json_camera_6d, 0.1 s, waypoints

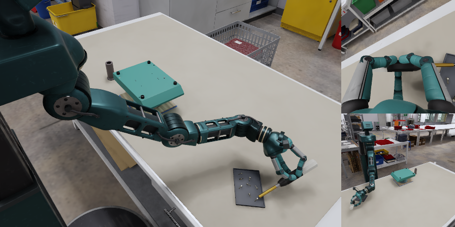R 416 209 874, 49 86 -13, -73 49 48, 19, tips 0 -11 145, 10 5 145, -27 16 152. Base. Camera 813, 1 -74 -67
{"arm": {"position": [0.416, 0.209, 0.874], "rotation": [-0.479, 0.147, -0.866, -0.727, 0.486, 0.485], "gripper": 0.019, "thumb": [0.000, -0.011, 0.145], "index": [0.010, 0.005, 0.145], "middle": [-0.027, 0.016, 0.152]}, "base": [0.000, 0.000, 0.000]}

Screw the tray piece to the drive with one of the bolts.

{"arm": {"position": [0.413, 0.212, 0.875], "rotation": [-0.488, 0.150, -0.860, -0.719, 0.490, 0.493], "gripper": 0.005, "thumb": [0.000, 0.001, 0.137], "index": [-0.012, -0.007, 0.128], "middle": [0.014, -0.008, 0.124]}, "base": [0.000, 0.000, 0.000]}
